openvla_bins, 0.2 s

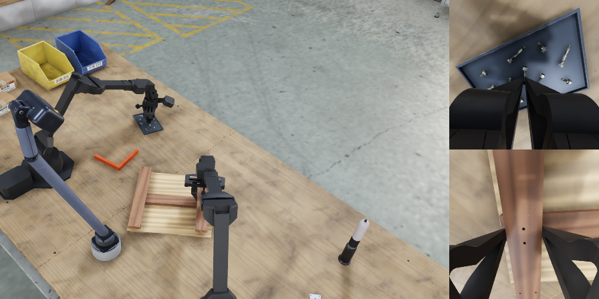R -83 190 1669, -10 72 68, -99 -8 -6, 43. L -353 -134 2015, -10 72 69, -5 -69 72, 2. Camera 1339, 10 -72 -69

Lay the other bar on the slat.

134 129 129 128 128 128 128 128 128 128 128 128 128 0
